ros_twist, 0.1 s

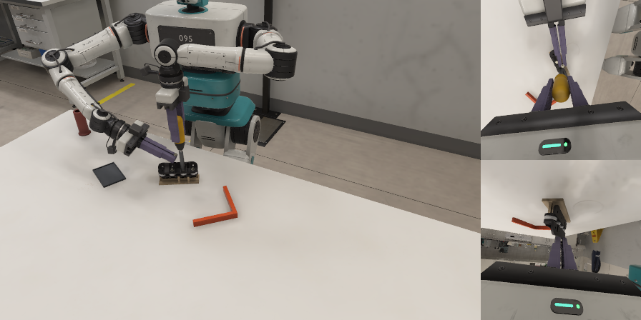R 405 35 84, -6 91 -42, -100 -6 0, 4. L 412 72 182, 1 0 -100, -100 -6 -1, 36. Base. Camera 1291 561 799, -77 -25 -59, -30 95 -2

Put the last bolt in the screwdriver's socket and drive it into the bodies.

right_twist: {linear: {x: 0.000, y: 0.000, z: 0.000}, angular: {x: 0.00, y: 0.00, z: 0.00}}
right_gripper: {position: 0.000}
left_twist: {linear: {x: 0.000, y: 0.000, z: 0.000}, angular: {x: 0.00, y: 0.00, z: 0.00}}
left_gripper: {position: 0.000}
cmd_vel: {linear: {x: 0.000, y: 0.000}, angular: {z: 0.00}}
